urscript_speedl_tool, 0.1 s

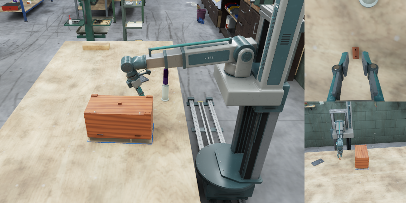R -65 851 1377, 31 94 14, 42 0 -91, 28. Base. Camera 899, 0 55 84, 100 0 0

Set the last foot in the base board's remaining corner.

speedl(in_tool([-0.007, 0.003, 0.051, 0.00, 0.00, 0.00]), a=5)
rq_move(181)
set_base([0.000, 0.000, 0.00])
